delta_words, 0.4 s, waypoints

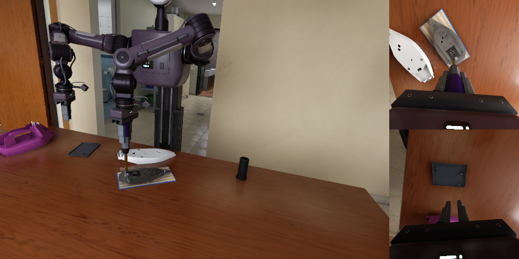R -564 322 972, 0 100 0, 16 0 -99, 15. L -235 319 766, 0 100 0, -28 0 -96, 29. Base. Camera 493, 3 32 95, 100 -8 0

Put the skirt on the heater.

R right 1 away 1 tipaway 0 L right 133 up 65 away 24 close 29 B500500500
